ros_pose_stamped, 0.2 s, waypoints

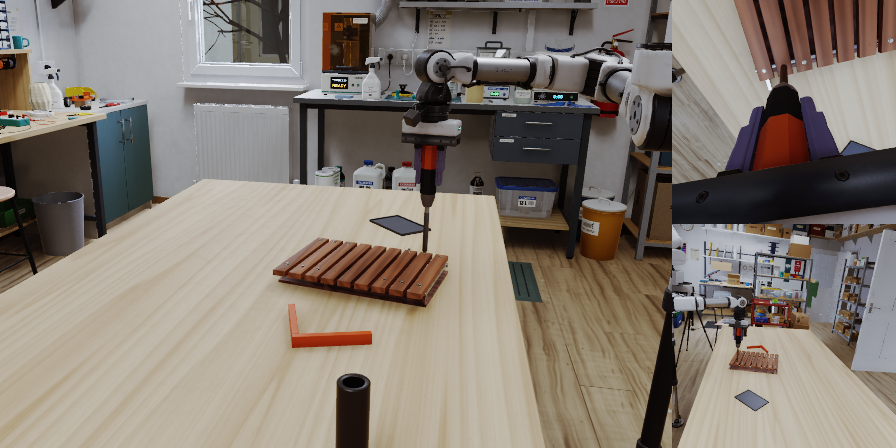R 605 -246 207, 0 0 -100, 97 -24 0, 31. Base. Camera 604 1042 494, 14 -95 -29, -99 -15 1
pose: {position: {x: 0.6053, y: -0.2464, z: 0.2071}, orientation: {x: -0.786, y: -0.618, z: 0.000, w: 0.002}}
gripper: {position: 0.0307}
base: {forward: 0.0000, left: 0.0000, turn_left: 0.000}

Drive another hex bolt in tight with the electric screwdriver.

pose: {position: {x: 0.6046, y: -0.2461, z: 0.2078}, orientation: {x: -0.786, y: -0.618, z: 0.000, w: 0.000}}
gripper: {position: 0.0000}
base: {forward: 0.0003, left: -0.0002, turn_left: 0.000}
